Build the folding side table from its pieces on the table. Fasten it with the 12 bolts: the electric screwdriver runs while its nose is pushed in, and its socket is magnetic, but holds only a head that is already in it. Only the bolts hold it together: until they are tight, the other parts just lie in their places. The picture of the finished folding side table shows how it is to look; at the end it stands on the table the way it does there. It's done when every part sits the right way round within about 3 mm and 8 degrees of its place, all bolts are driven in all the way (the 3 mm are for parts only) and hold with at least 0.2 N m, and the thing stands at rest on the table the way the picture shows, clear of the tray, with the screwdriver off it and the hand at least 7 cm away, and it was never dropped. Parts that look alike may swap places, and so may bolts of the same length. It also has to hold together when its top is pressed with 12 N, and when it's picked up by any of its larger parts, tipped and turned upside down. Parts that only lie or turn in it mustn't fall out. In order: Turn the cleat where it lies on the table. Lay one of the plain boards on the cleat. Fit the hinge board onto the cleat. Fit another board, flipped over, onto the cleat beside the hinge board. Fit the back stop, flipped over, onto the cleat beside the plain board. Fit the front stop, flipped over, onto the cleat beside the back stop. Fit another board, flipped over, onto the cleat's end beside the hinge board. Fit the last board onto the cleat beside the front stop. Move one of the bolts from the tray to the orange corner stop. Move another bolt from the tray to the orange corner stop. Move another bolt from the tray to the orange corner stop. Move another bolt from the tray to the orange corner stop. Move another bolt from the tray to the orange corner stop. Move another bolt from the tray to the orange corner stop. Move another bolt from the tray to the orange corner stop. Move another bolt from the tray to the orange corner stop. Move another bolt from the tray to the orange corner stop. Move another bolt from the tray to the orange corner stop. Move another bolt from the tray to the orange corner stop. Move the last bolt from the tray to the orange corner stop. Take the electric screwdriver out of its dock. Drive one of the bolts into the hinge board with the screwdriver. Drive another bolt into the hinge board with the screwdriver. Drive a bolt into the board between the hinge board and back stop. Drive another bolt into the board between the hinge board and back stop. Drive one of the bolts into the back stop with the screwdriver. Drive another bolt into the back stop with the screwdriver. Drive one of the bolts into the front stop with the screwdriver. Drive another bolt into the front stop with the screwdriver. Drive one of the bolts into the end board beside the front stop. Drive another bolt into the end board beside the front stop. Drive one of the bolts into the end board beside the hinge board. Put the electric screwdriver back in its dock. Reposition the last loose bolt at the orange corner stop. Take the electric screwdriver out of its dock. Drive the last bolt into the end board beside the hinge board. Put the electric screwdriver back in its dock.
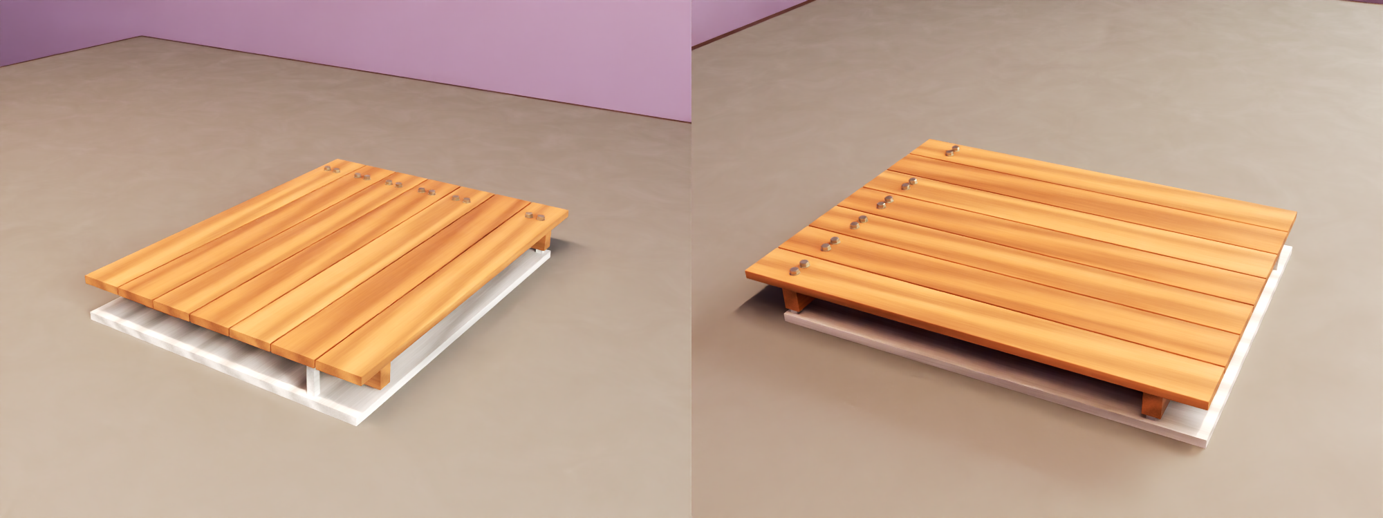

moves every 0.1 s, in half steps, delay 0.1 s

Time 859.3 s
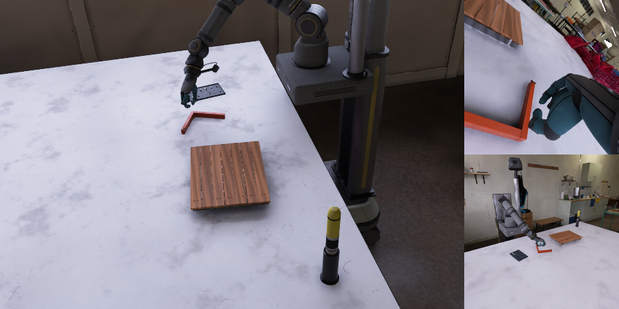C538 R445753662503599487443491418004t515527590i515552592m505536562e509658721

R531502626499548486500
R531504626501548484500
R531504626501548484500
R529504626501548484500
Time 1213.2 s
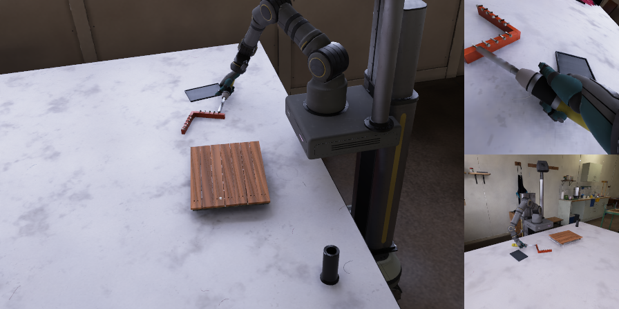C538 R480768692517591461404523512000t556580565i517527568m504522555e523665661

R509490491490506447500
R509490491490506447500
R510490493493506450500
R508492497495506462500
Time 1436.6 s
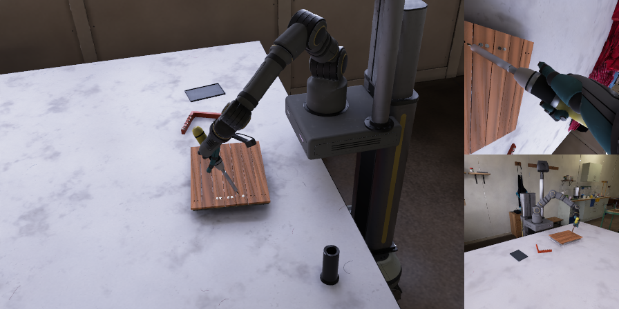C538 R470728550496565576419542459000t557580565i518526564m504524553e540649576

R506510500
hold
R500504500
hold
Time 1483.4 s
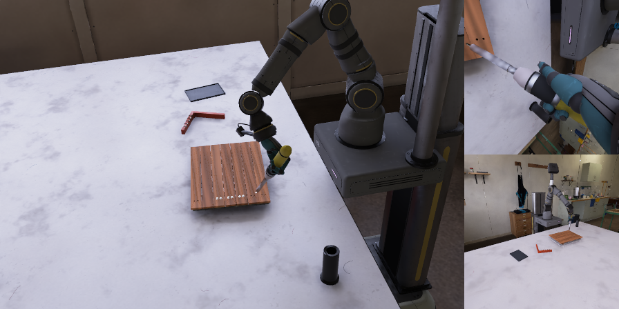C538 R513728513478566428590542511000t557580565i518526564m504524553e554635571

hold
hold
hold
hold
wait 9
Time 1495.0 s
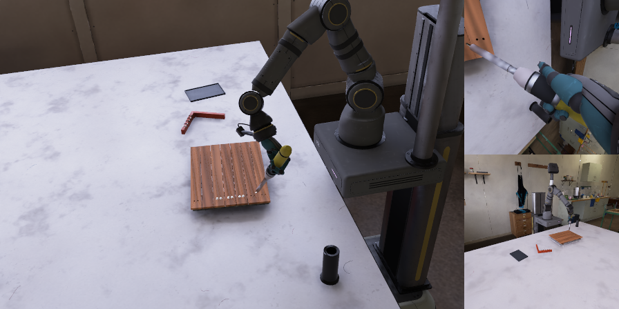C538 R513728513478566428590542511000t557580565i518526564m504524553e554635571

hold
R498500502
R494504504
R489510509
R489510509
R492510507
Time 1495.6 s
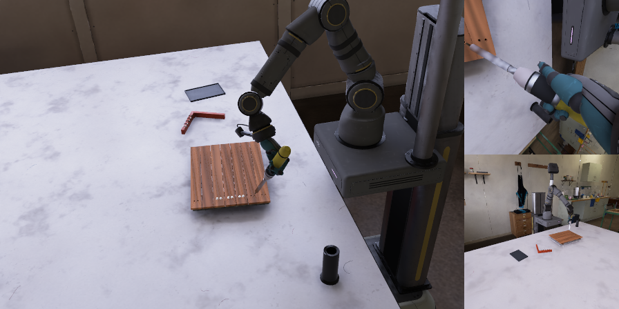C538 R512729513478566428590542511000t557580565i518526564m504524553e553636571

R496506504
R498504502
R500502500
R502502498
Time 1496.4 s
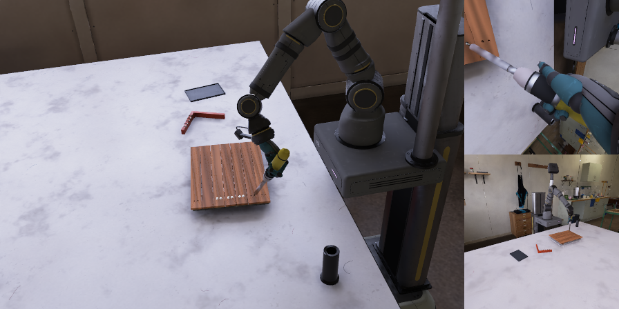C538 R512731513478566428590542511000t557580565i518526564m504524553e552637571

R504502498
R502500500498500498500
R491492509491500489500
R477480520482500477500
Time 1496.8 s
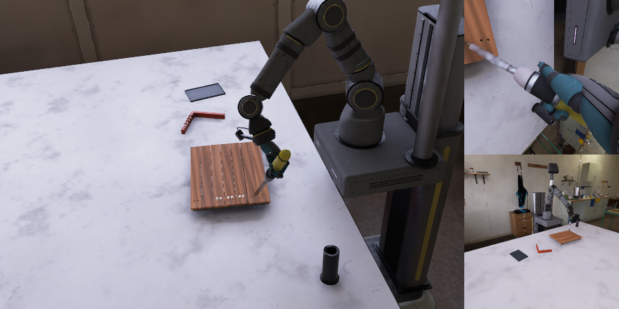C538 R512731513478566428590542511000t557580565i518526564m504524553e552637571

R464474531474500470500
R458472537470500466500
R455474539469500464500
R453478539469500464500
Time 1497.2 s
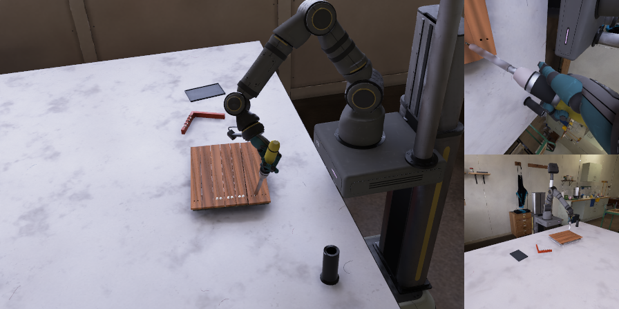C538 R508727517487559420596529506000t557580565i518526564m504524553e546640575

R451480541469500464500
R455484539472500466500e443564542
R466490530478500475500
R479496519
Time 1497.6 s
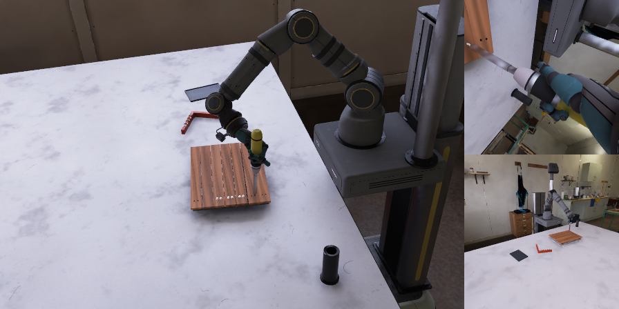C538 R500724523498546411600509503000t557580565i518526564m504524552e535651582

R491498509
hold
hold
hold
hold
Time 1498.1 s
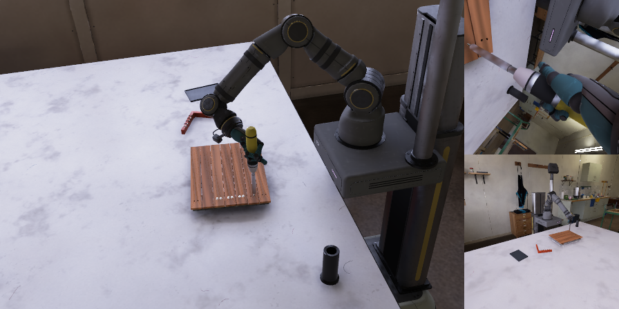C538 R499724524499543410600507503000t557580565i518526564m504524552e533653584

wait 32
R498500502
R498502504
hold
R498502502
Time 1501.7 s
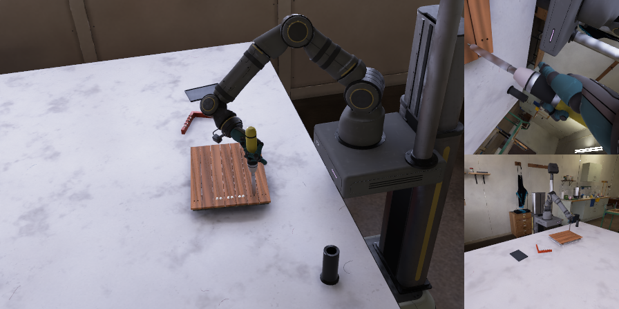C538 R499724524499543410600507503000t557580565i518526564m504524552e533653584

R498502502
R500502502
R502500502
R506500502
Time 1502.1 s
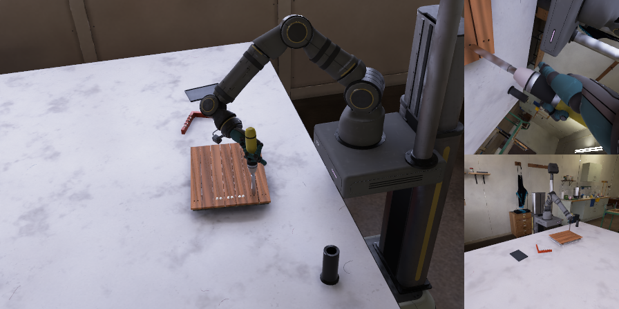C538 R499725524499543410600507503000t557580565i518526564m504524552e533653584

hold
hold
R502500500
R498500498
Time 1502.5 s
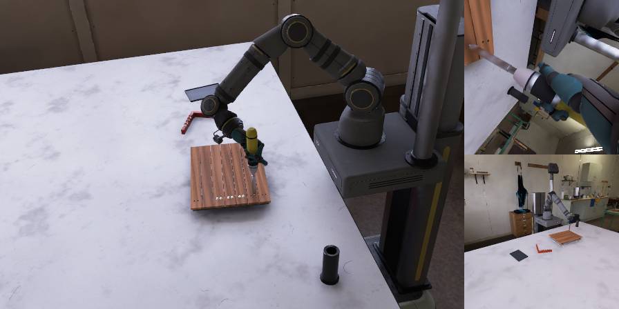C538 R499725524499543410600507503000t557580565i518526564m504524552e533653584

R496500498
hold
R494500500
R496500502
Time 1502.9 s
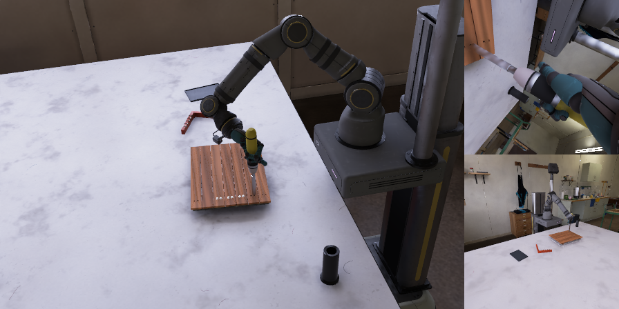C538 R499725524499543410600507503000t557580565i518526564m504524552e533653584

R498498504
R502498504
R504498504
R504500504
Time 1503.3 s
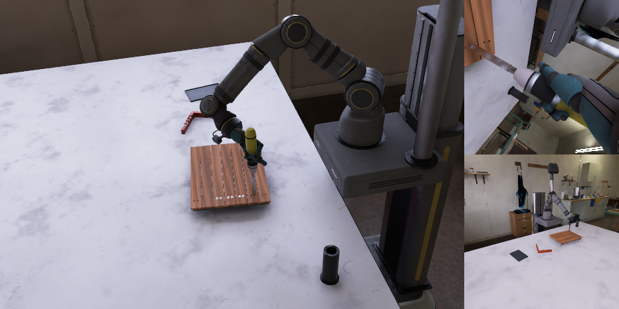C538 R499725524499543410600507503000t557580565i518526564m504524552e533653584

R506500502
R502498502
R500498500
R496498498
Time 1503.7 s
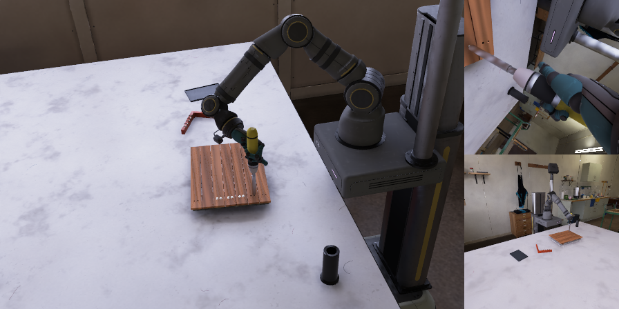C538 R499725524499543410600507503000t557580565i518526564m504524552e533653584

hold
hold
hold
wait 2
Re502482440
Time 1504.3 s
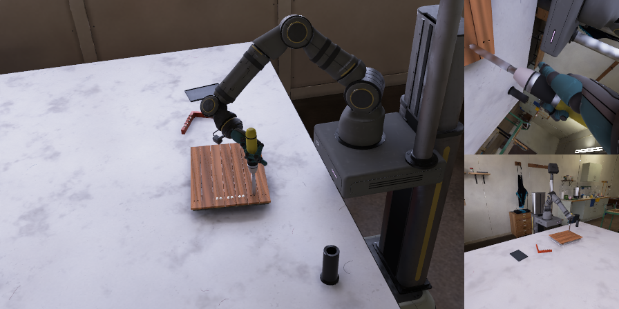C538 R499725524499543410600507503000t557580565i518526564m504524552e533653584

hold
R500498500
hold
R500502502
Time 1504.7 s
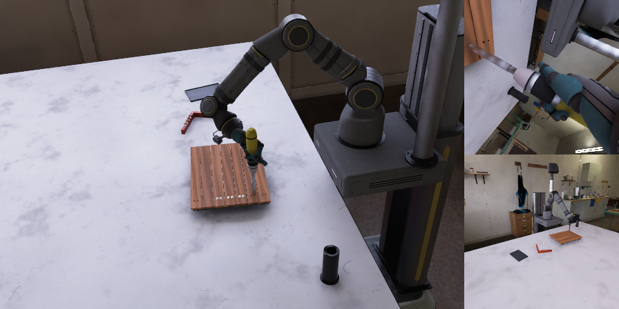C538 R499725524499544410600507503000t557580565i518526564m504524552e533651577

R500504502
hold
R500506500
hold
hold
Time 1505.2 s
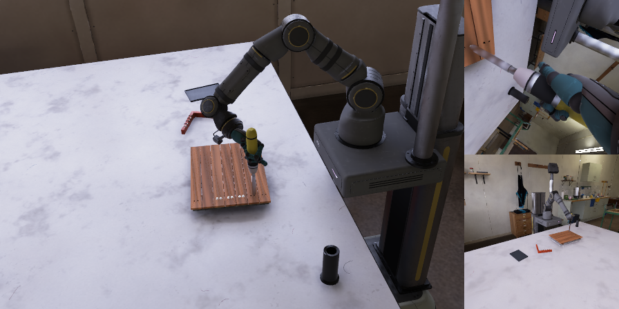C538 R499726524499544410600507503000t557580565i518526564m504524552e533651576

R498504502
R498504502
hold
hold
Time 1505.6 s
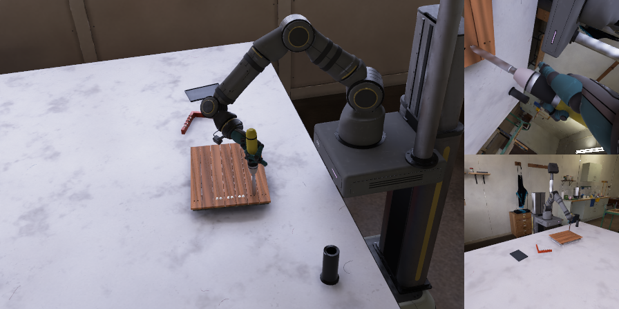C538 R499726524499544410600507503000t557580565i518526564m504524552e533651576

R500504500
hold
hold
hold
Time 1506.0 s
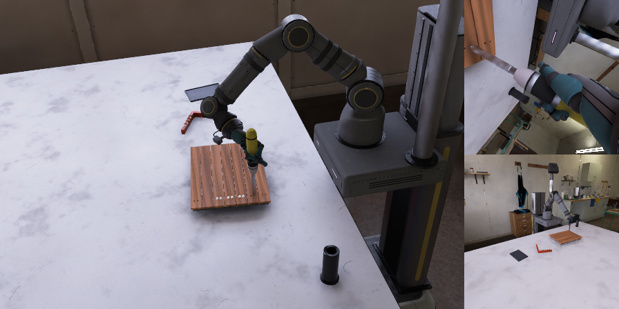C538 R499726524499544410600507503000t557580565i518526564m504524552e533651576

R498504502
hold
hold
R500504500
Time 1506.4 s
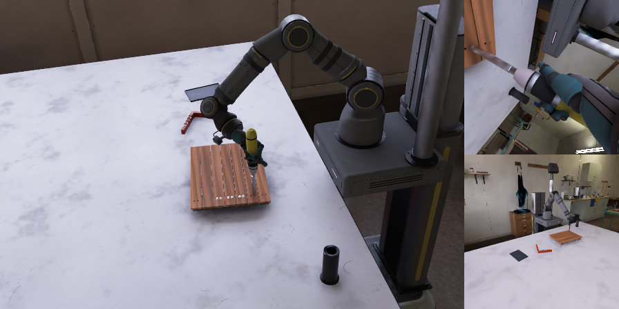C538 R499726524499544410600507503000t557580565i518526564m504524552e533651576

R500504500
hold
hold
hold
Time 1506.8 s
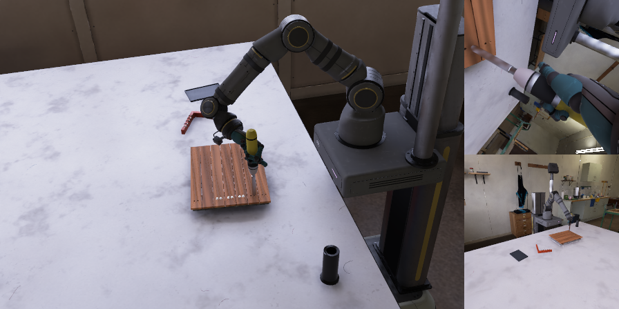C538 R499726524499544410600507503000t557580565i518526564m504524552e533651576

R498506502
hold
R498504502
hold
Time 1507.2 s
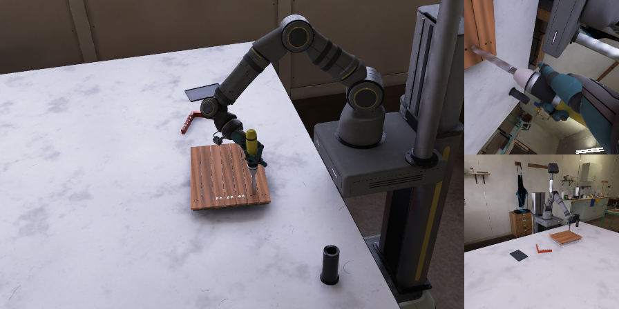C538 R499726524499544410600507503000t557580565i518526564m504524552e533652576

R500504500
hold
hold
hold
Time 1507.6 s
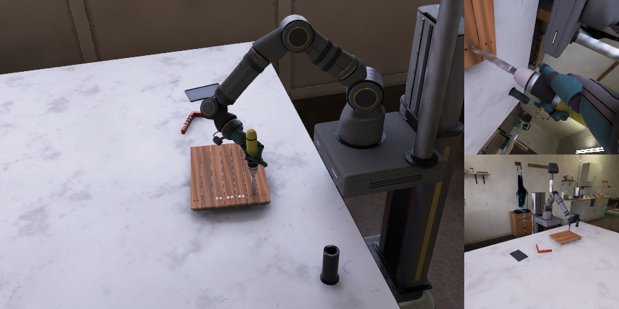C538 R499727524499544410600507503000t557580565i518526564m504524552e533652576

hold
hold
hold
R498506500
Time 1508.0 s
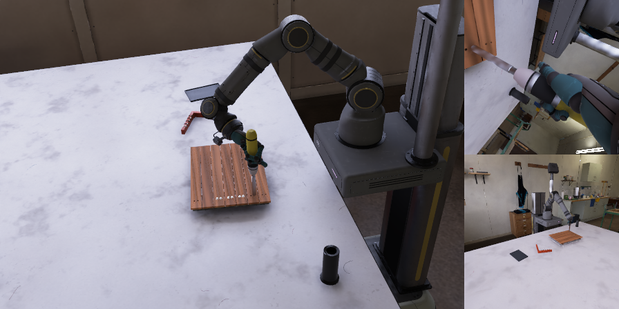C538 R499727524499544410600507503000t557580565i518526564m504524552e533652576

hold
hold
R500504502
hold
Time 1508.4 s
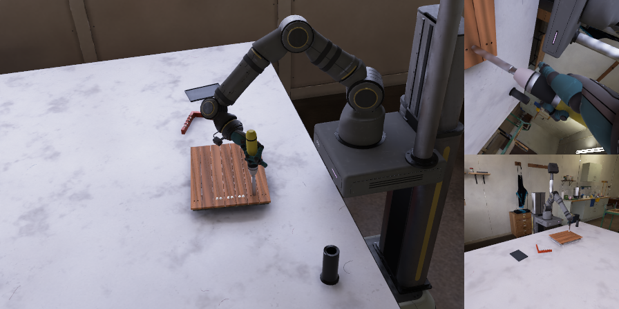C538 R499727524499544410600507503000t557580565i518526564m504524552e533652576

hold
hold
R498504500
R498506500
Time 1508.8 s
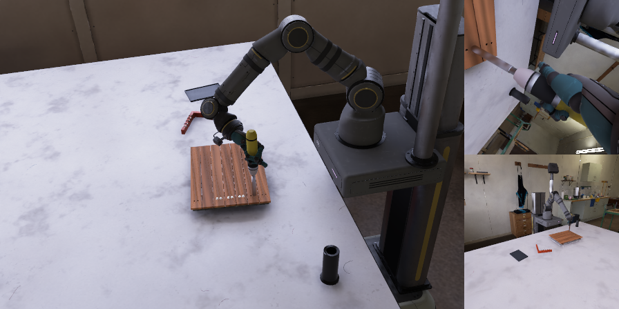C538 R499727524499544410600507503000t557580565i518526564m504524552e533652576

hold
hold
hold
hold
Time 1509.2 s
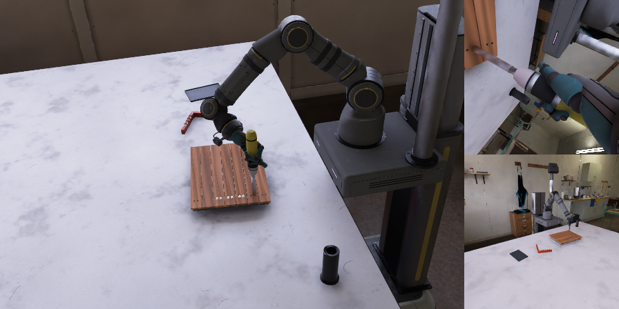C538 R499727524499544410600507503000t557580565i518526564m504524552e532652576

hold
hold
hold
hold
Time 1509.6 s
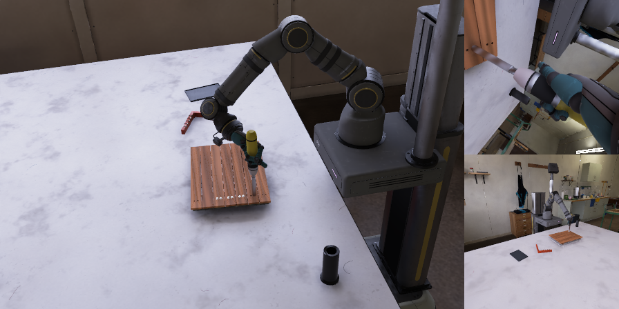C538 R499727524500544410600507503000t557579566i518526565m504524553e532652576

Re503496452
R500502502
R500502500
hold
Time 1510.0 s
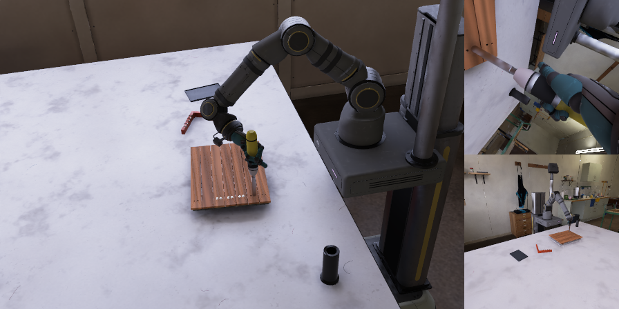C538 R499727524499544410600507503000t557580565i518526564m504524553e533651572

R498504502498502500500
hold
hold
hold
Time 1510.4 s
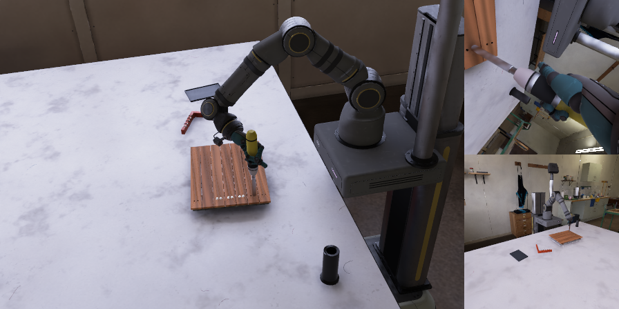C538 R499727524499544410600507502000t557580565i518526564m504524553e533651570

R500506500
hold
hold
hold
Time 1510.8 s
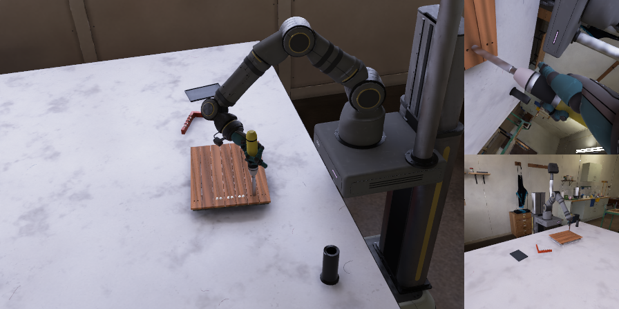C538 R499727524499544410600507502000t557580565i518526564m504524553e533651570

hold
hold
hold
hold
hold
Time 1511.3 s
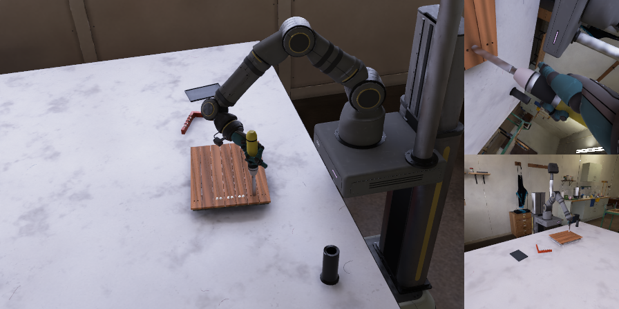C538 R499727524499544410600507502000t557580565i518526564m504524553e533651570

hold
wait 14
R498500502
R500494502
R509492509491500509500
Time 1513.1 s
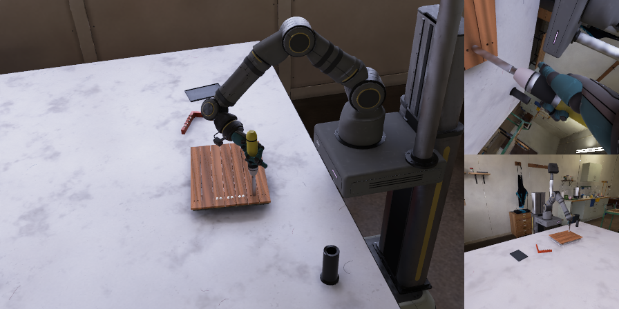C538 R499727524499544410600507502000t557580565i518526564m504524553e533651570

R522492523481500517500
R532496532474500528500
R539498537470500532500
R541502537470500534500
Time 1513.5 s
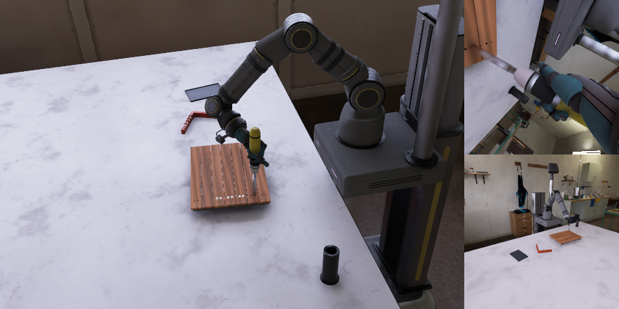C538 R502726527495535407599517501000t557580565i518526564m504524553e537647573

R540504535468500532500
R536506534470500532500
R534508530474500528500
R526504522479500521500
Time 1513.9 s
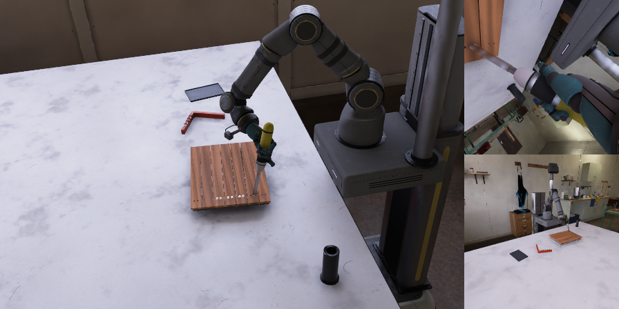C538 R507726532490521403595532497000t557580565i518526564m504524553e539645576

R519500517487498515500
R511492511
R509484509
R507474508
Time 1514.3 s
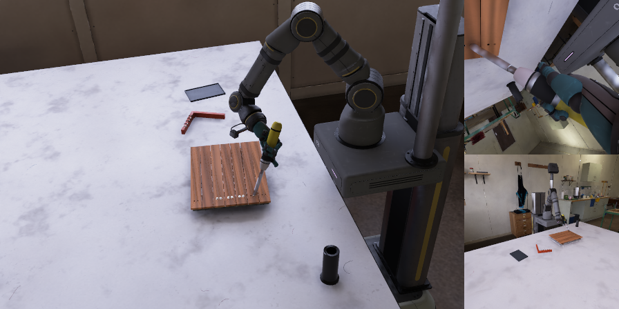C538 R511725535489511401591541494000t557580565i518526564m504524553e541644578

R507468508
R506472506
R504480504
hold
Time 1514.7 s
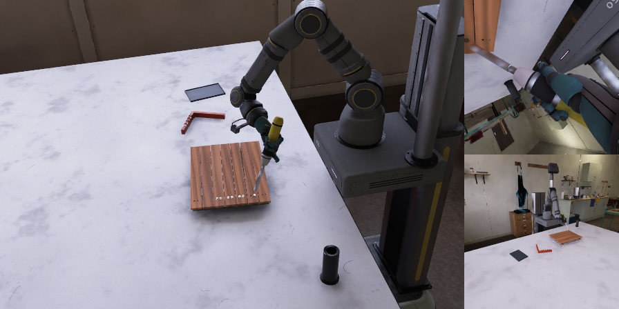C538 R512722536489510401591541494000t557580565i518526564m504524553e544642578

hold
hold
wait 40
R497498508504500500500
R491496519510496499500
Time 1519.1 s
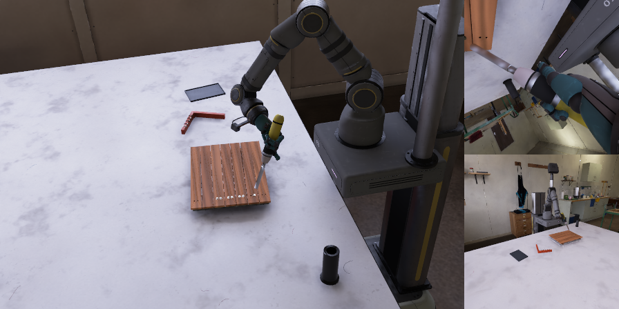C538 R512721536489510401591541494000t557580565i518526564m504524553e544642578

R484494537522492500500
R480494556532486502500
R475496568540484503500
R471500574544482505500
